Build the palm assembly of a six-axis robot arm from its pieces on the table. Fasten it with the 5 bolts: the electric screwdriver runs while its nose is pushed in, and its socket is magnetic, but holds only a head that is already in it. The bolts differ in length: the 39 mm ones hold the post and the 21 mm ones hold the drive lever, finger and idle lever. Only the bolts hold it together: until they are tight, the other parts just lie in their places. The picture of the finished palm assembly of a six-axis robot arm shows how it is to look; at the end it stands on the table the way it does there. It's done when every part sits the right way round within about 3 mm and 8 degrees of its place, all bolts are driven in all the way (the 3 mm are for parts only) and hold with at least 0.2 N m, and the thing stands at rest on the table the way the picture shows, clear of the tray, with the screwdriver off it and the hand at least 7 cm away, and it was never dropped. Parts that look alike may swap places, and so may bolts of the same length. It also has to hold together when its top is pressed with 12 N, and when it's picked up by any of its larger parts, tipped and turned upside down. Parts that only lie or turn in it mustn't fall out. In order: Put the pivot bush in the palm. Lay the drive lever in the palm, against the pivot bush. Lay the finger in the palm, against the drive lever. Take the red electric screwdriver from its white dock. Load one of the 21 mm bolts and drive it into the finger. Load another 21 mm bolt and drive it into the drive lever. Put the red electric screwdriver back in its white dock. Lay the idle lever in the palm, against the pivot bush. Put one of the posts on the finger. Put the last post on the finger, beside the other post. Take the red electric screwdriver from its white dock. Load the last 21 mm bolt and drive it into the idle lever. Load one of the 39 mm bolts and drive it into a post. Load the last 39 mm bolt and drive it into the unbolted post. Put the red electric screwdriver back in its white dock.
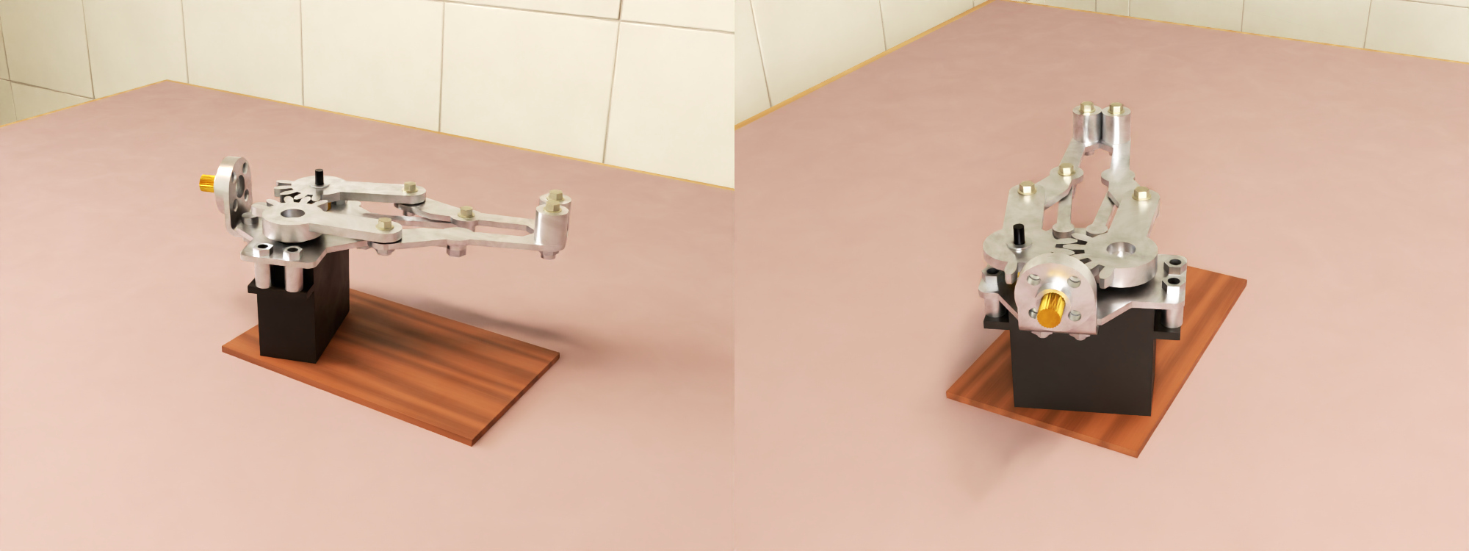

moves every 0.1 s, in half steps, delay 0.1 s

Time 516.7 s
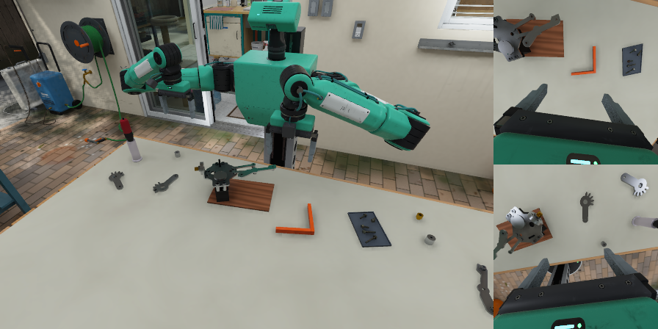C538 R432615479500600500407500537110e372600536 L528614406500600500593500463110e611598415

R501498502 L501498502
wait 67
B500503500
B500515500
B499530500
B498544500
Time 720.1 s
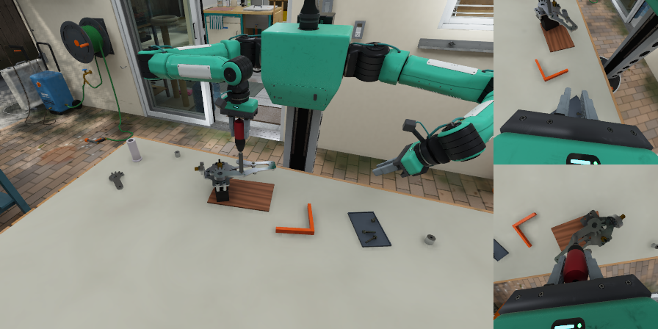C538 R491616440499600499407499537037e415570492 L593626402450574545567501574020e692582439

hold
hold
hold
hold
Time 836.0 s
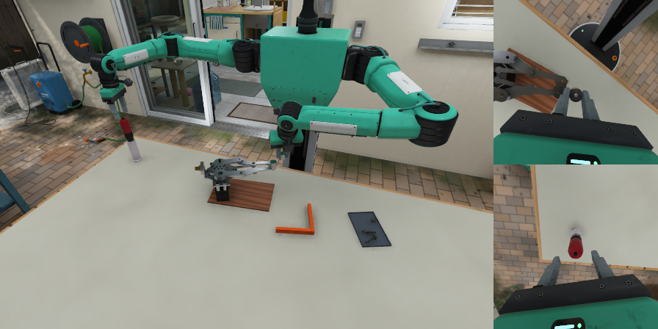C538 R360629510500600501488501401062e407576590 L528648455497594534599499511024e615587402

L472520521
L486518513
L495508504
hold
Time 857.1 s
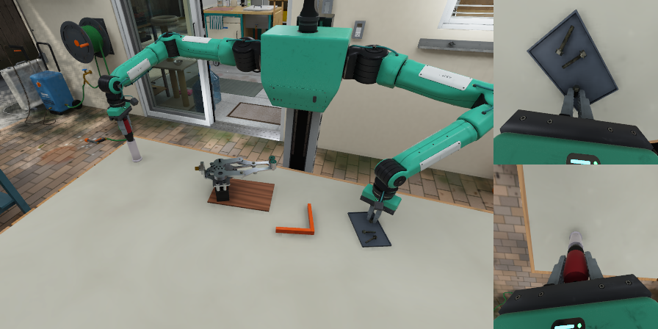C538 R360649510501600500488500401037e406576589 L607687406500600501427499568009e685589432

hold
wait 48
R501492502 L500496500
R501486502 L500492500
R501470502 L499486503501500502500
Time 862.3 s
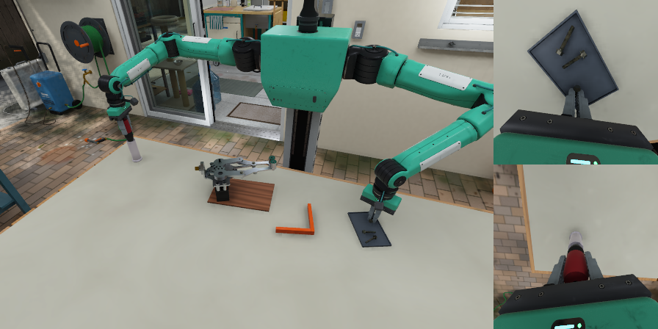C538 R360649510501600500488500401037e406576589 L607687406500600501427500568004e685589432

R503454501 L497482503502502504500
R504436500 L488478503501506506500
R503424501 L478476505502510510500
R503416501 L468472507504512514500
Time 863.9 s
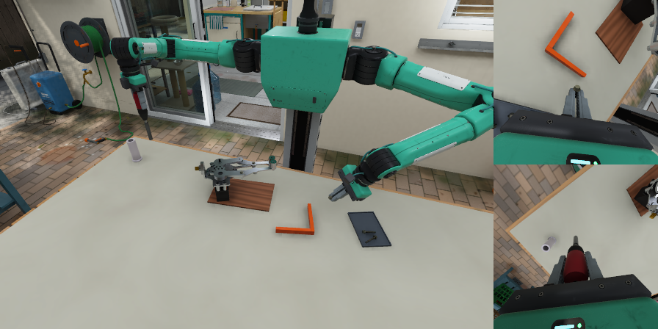C538 R394611491500600499577499436037e404578583 L568666415451584522478464591004e681589428

R593482453498426501500 L438470514497518532500
R594484455500426500500 L441470515497518532500
R595484454500424500500e484510428 L441472515497518532500
R595482452498426501500 L438468514495516533500
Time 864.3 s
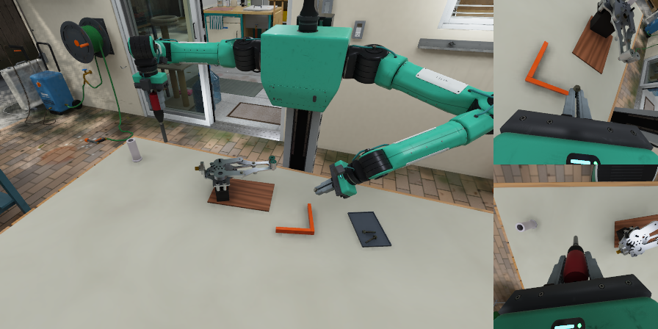C538 R414608481500600499599500486037e400579571 L555660418437572528500464593004e677592425

R595482452498426501500e487504416 L439468516495514533500
R595482454500426500500 L442470517493514534500
R595480452500426500500e495504399 L440468513493514534500
R595482452500426500500 L440468513492514532500e474548490
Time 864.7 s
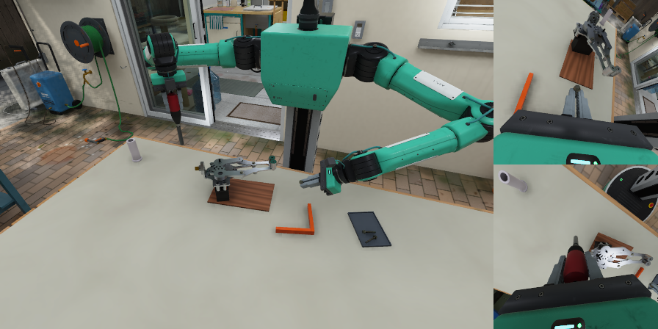C538 R433605470500600499591500540037e398581554 L542654420425557533518470594004e672597423

R591482454499426498500e505484402 L441468515490512533500
R591482454500426500500e509456411 L444468516491510534500
R592476455498428501500e515444410 L443464514491508534500e468554497
R594482455498428501500e523456407 L447472514490508533500
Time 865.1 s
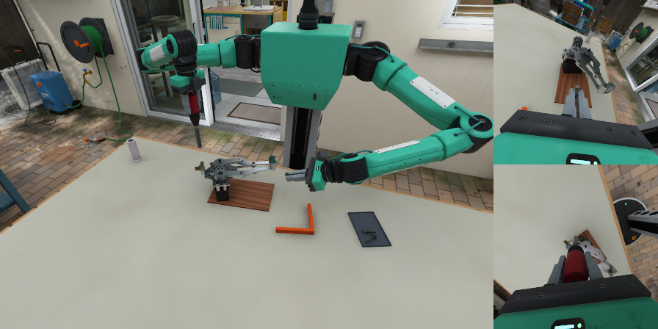C538 R453602460501600499557500582037e399577533 L529647423416540537532482593004e665606421

R593484453500426500500e528464405 L450474511491506530500e468564497
R591480449500426500500e534456404 L458472508493506525500
R592482451499426498500 L465478509494504520500
R594484455499426498500e548472405 L476488510496502515500
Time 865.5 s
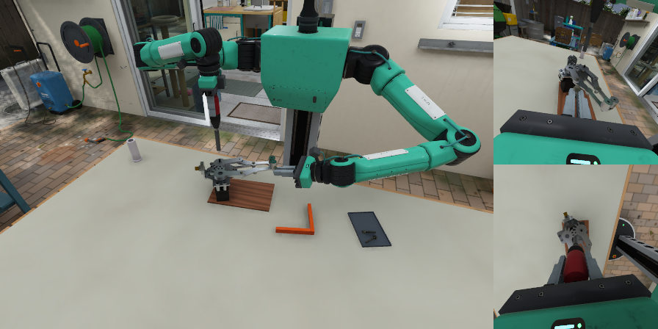C538 R472599449500600500506500600037e405568513 L518642425412525539539495592004e659618421

R595482454498426501500e555462411 L484492507496502511500
R595480452498426501500 L493492503
R591482454500426500500e563482414 L499496503499500503500
R589482454500426500500e566478421
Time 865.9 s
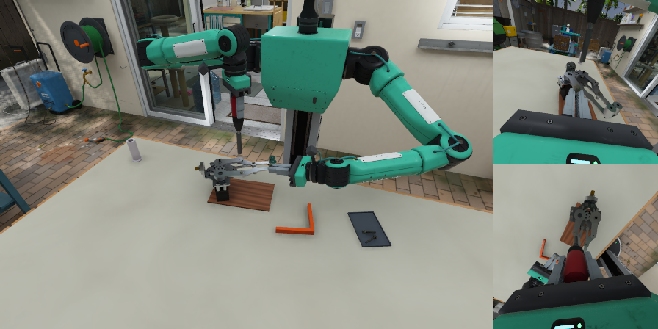C538 R492596438500600500452500588037e416561493 L515640425410520540541500591004e656623422

R587482455498428501500e568464431
R579484461498434501500
R568486466500444500500
R550488474500458500500e545498463
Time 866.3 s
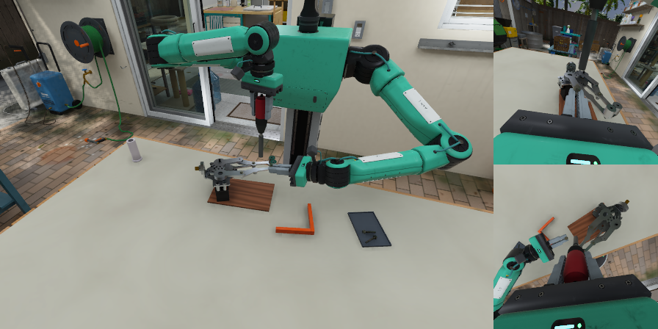C538 R510593429499600501415499553037e430556477 L516640425410519540540500591004e656622422

R532490484499472498500
R515492494497486499500
R504494500
hold
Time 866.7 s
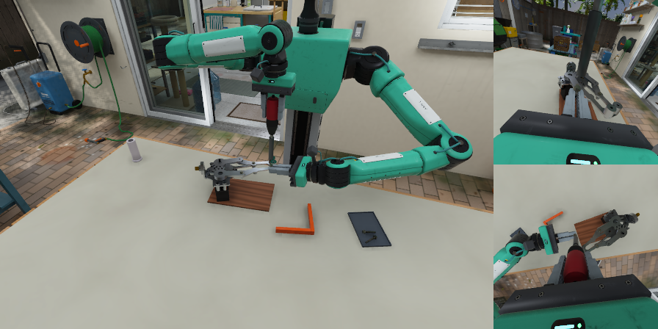C538 R516592425500600500407500537037e438555472 L515640425410520540540500591004e656623422

R500496504500500500500
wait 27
R499498503
R499502503
R499508503
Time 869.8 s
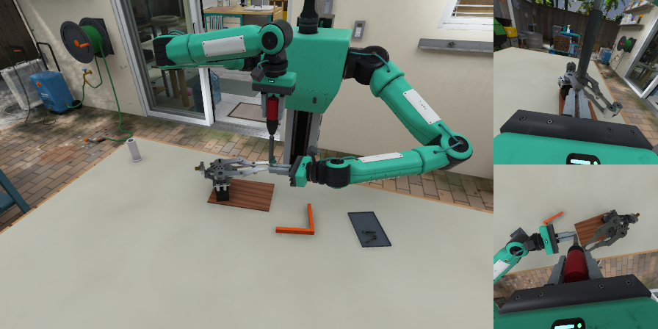C538 R516592425500600500407500537037e438555472 L515640425410520540540500591004e656623422

R500512500
R500512500
R501514502
R502512504
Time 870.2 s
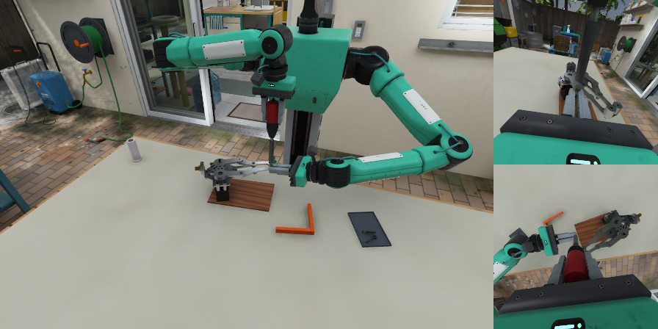C538 R516595425500600500407500537037e438557471 L515640425410520540540500591004e656623422

R499508503
R499502503
hold
hold
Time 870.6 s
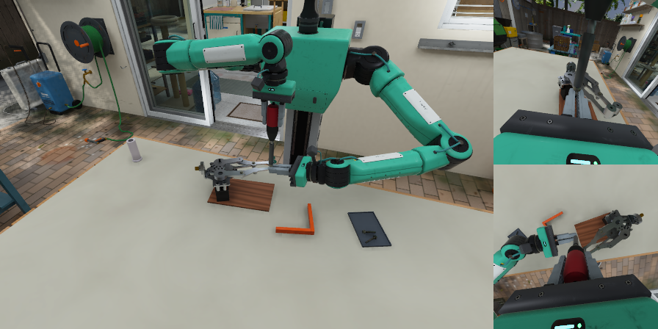C538 R516597425500600500407500537037e437558471 L515640425410520540540500591004e656623422

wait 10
R499498503
R499500503
R499502503
R499502503
R501504502
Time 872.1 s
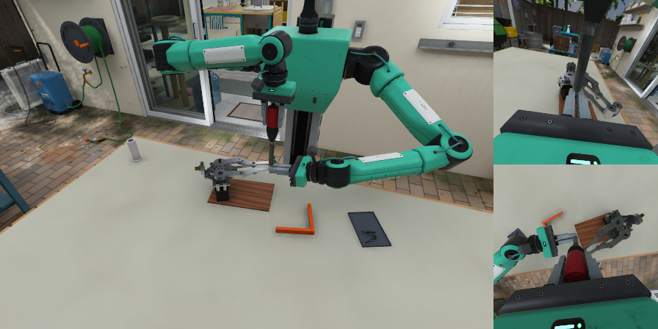C538 R516598425500600500407500537037e437559471 L515640425410520540540500591004e656623422

R502506504
R500506504 L499494503
hold
R499504503
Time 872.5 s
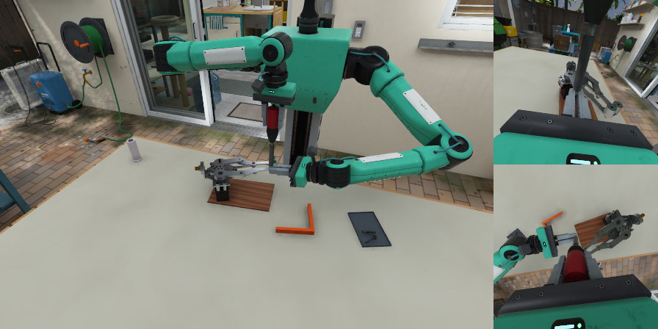C538 R517599425499600500407500537037e437559471 L516641425410520540540500591004e656623422

hold
hold
hold
hold
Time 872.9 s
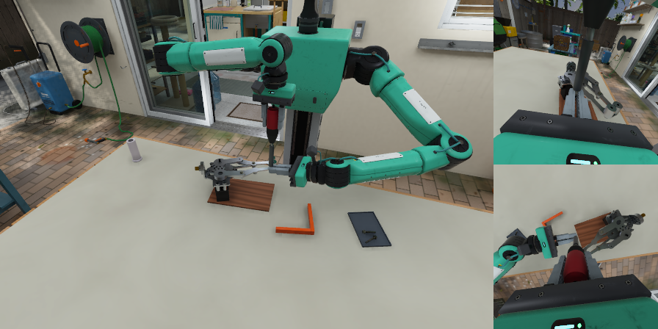C538 R516599425500600500407500537037e437559471 L515640425410520540540500591004e656623422

hold
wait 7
L499496503500500500516
hold
hold
